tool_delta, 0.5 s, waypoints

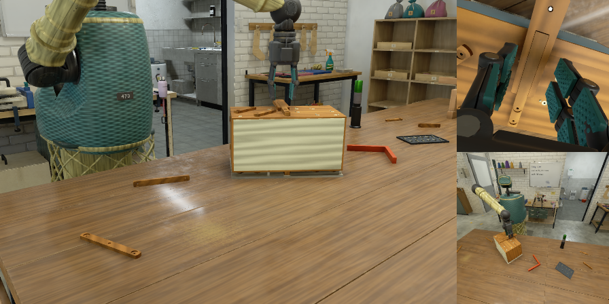R 157 172 1172, -1 100 0, 100 1 2, 46. Base. Camera 387, 0 29 96, 100 1 0

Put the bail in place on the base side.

R502498510500500500498
